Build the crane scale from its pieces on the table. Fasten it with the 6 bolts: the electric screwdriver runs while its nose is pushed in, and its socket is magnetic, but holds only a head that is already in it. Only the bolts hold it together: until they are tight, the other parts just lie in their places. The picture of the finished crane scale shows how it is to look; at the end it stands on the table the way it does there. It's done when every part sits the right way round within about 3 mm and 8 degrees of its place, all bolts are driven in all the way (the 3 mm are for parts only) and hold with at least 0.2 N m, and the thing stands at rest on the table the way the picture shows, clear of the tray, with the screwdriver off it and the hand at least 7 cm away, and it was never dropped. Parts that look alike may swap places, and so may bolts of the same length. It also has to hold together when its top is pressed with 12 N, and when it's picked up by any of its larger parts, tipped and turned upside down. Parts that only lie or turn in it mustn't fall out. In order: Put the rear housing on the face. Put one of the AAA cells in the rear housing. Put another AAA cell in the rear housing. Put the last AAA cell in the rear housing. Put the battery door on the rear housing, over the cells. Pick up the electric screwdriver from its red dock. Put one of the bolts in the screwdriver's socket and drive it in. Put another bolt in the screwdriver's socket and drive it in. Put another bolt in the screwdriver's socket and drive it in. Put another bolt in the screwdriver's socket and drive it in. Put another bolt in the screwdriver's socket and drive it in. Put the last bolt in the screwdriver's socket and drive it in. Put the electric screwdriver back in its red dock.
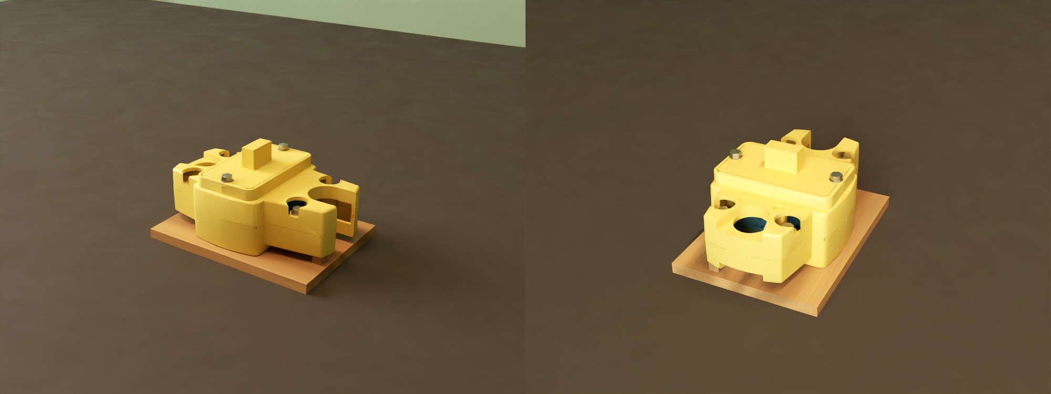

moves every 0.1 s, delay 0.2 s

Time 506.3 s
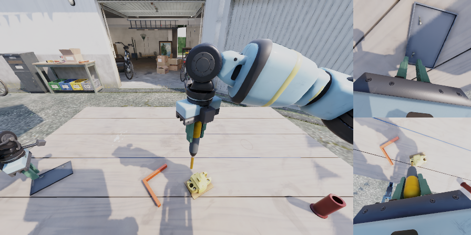C535 R514566320500600500588500548031e585528294 L338634326500600500566500425021e366554259

L501506500e501499502
L500505500
L500505500
L500505500
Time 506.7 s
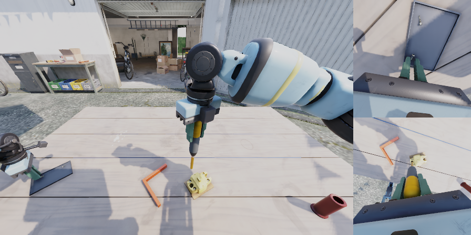C535 R514566319500600500588500548031e585527294 L338635326500600500566500425011e367553260

L500505499
L500504500
L500504500
L500503500
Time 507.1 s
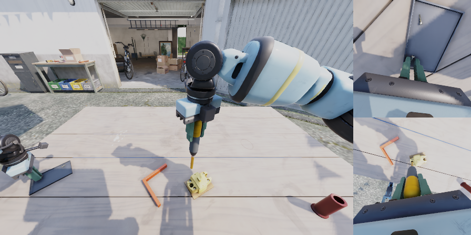C535 R514565319500600500588499548031e585527294 L338637326500600500566500425011e367554260

L500503500
L500503500
L500500500
hold
